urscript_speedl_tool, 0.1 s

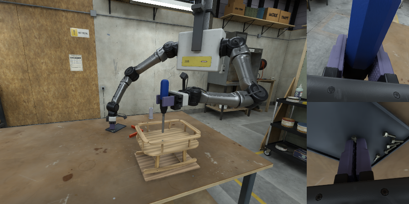R -319 502 1077, -7 100 -2, 26 0 -96, 2. L 39 141 569, -85 1 -53, -53 0 85, 32. Base. Camera 519, 1 25 97, 100 -3 0

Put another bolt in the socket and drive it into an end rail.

speedl(in_tool([-0.020, -0.003, -0.079, 0.00, 0.00, 0.00]), a=5) # right
rq_move(240) # right
speedl(in_tool([0.090, 0.050, -0.028, 0.00, 0.00, 0.00]), a=5) # left
rq_move(199) # left
set_base([0.000, 0.000, 0.00])
